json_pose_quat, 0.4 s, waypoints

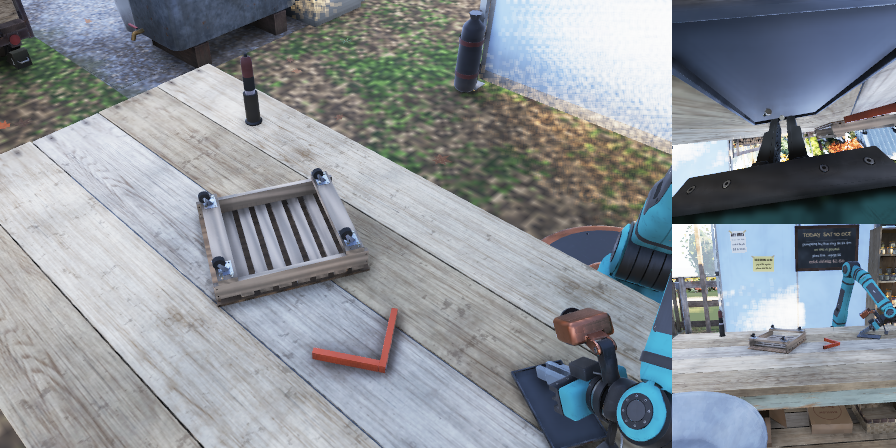R 610 13 21, -29 -75 -59, 93 -36 0, 10. Base. Camera 1258 153 889, -52 -52 -68, -69 72 -1
{"arm": {"position": [0.610, 0.013, 0.021], "rotation": [0.254, 0.736, 0.505, -0.373], "gripper": 0.010}, "base": [0.000, 0.000, 0.000]}

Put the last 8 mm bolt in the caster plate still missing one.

{"arm": {"position": [0.609, 0.013, 0.019]}}
